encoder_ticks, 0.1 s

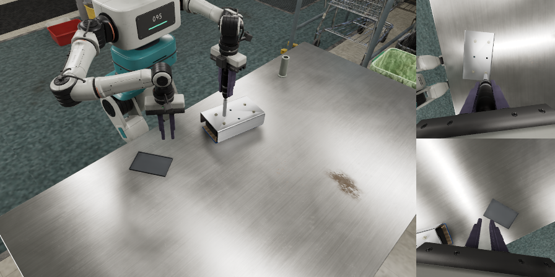R joints 80 53 -74 103 -94 100 -89, 460 -270 912, 0 0 -100, -68 -74 0, 22. L joints 87 -3 -60 59 71 -114 143, 523 -18 1003, 0 0 -100, 100 -8 0, 30. Torso joints 328. Base. Camera 1125 -832 1745, -46 54 -70, 76 65 1
2959,2653,1209,3219,979,3180,1035,22,3039,2011,1364,2720,2856,756,3673,30,328,0,0,2048

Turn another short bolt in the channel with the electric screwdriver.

2959,2653,1209,3219,979,3180,1035,22,3027,2015,1361,2727,2850,764,3673,14,328,0,0,2048
